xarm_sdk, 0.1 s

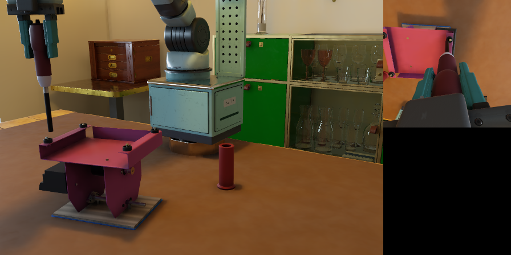R 583 23 367, 0 0 -100, 51 -86 0, 36. Camera 1062 734 417, -79 -56 -26, -57 82 -2
arm.set_servo_cartesian([583.0, 22.7, 367.2, 180.0, 0.0, 30.5])
arm.set_gripper_position(329)

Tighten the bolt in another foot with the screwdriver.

arm.set_servo_cartesian([586.0, 18.6, 366.5, 180.0, 0.0, 30.5])
arm.set_gripper_position(244)
